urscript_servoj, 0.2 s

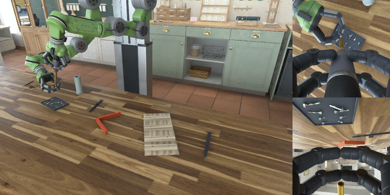R joints 25 -6 47 45 101 -120 -148, 518 -166 89, 22 85 -48, -97 26 0, 0, tips 18 -7 129, 18 6 129, -18 7 129, -18 -7 129. L joints -20 18 73 15 74 -129 0, 542 -93 246, -13 -43 -89, -30 87 -38, 13, tips 19 15 129, 18 -13 129, -18 -12 130, -18 14 130. Torso joints 714. Base. Camera 1277 779 589, -80 -39 -46, -43 90 -1
servoj([0.4431, -0.1088, 0.8169, 0.7930, 1.7694, -2.0950, -2.5764]) # right
rq_move(255) # right
set_thumb([0.018, -0.007, 0.129]) # right
set_index([0.018, 0.006, 0.129]) # right
set_middle([-0.018, 0.007, 0.129]) # right
set_ring([-0.018, -0.007, 0.129]) # right
servoj([-0.3551, 0.3202, 1.2701, 0.2694, 1.2851, -2.2504, -0.0006]) # left
rq_move(230) # left
set_thumb([0.019, 0.015, 0.129]) # left
set_index([0.018, -0.013, 0.129]) # left
set_middle([-0.018, -0.012, 0.130]) # left
set_ring([-0.018, 0.014, 0.130]) # left
set_torso([0.714])
set_base([0.000, 0.000, 0.0000])

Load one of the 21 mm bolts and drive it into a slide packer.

servoj([0.4315, -0.1177, 0.8297, 0.8041, 1.7698, -2.0905, -2.5608]) # right
set_thumb([0.018, -0.005, 0.128]) # right
set_index([0.018, 0.003, 0.127]) # right
set_middle([-0.018, 0.003, 0.127]) # right
set_ring([-0.018, -0.004, 0.128]) # right
servoj([-0.3550, 0.3200, 1.2727, 0.2687, 1.2860, -2.2525, 0.0012]) # left
rq_move(255) # left
set_thumb([0.019, 0.012, 0.127]) # left
set_index([0.020, -0.007, 0.126]) # left
set_middle([-0.016, -0.007, 0.127]) # left
set_ring([-0.016, 0.006, 0.125]) # left
